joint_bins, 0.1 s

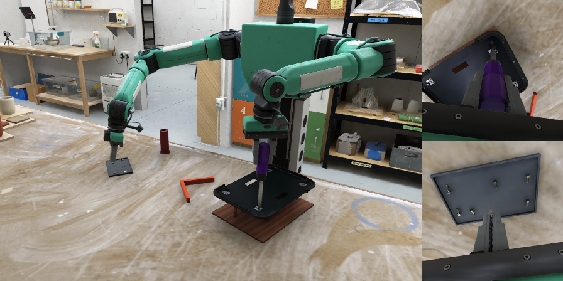R joints 70 58 -92 81 -110 65 -112, 649 -482 46, 17 -13 -98, 62 78 0, 2. L joints 97 27 -104 66 -77 84 71, 734 201 246, -4 -2 -100, 56 -83 0, 29. Torso joints 660. Base. Camera 1539 509 650, -80 -47 -38, -51 86 1

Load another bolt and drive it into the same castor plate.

130 124 131 128 137 138 134 9 128 129 128 129 128 128 128 0 128 128 128 128
